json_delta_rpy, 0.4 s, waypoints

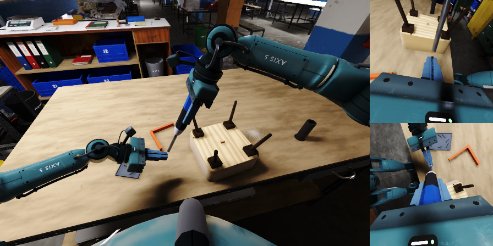R 451 11 288, -9 36 -93, 98 18 -3, 31. L 429 90 114, 24 -88 -42, -96 -26 0, 2. Base. Head 2 43. Camera 112 3 576, 73 3 -68, 4 -100 0

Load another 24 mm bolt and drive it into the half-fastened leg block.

{"right": {"position": {"x": -0.1, "y": -0.2, "z": 1.2}, "rotation": {"roll": 0.1, "pitch": 0.0, "yaw": 0.0}, "grip": 0.00}, "left": {"position": {"x": 1.8, "y": -5.3, "z": 12.3}, "grip": 0.04}, "base": {"forward": 0.0, "left": -0.1, "turn_left": 0.0}, "head": {"pan": 0.2, "tilt": 0.0}}
